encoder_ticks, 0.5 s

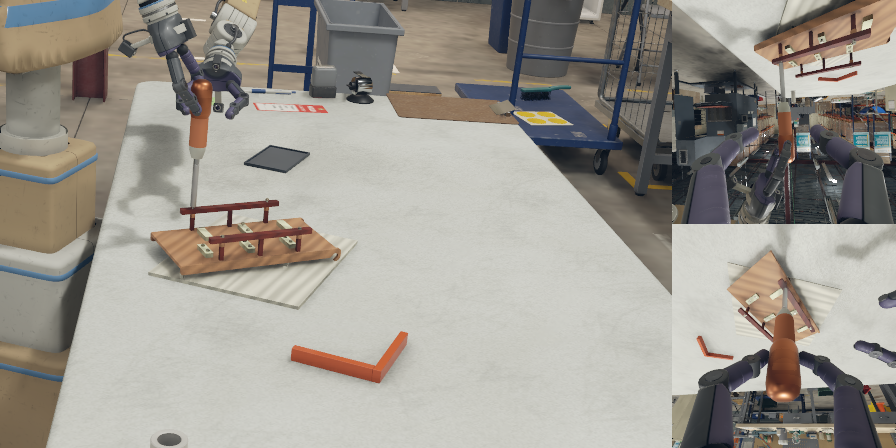R joints 123 13 -117 130 -64 -13 106, 384 -137 252, 45 5 -89, -13 99 0, 29, tips 0 -23 145, 0 22 145. L joints 75 36 -121 114 16 -6 -27, 355 -16 206, 24 -92 -31, 97 25 0, 60, tips 0 39 146, 0 -37 146. Torso joints 535. Base. Camera 1030 -1779 739, -22 91 -36, 96 27 9
3451,2190,721,3525,1323,1900,3259,29,0,-23,145,0,22,145,2907,2459,674,3345,2228,1981,1746,60,0,39,146,0,-37,146,535,0,0,2048

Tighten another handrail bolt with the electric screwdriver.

3456,2197,724,3528,1323,1908,3255,14,0,0,135,0,-10,130,2907,2459,674,3345,2228,1980,1746,60,0,39,146,0,-38,146,535,0,0,2048
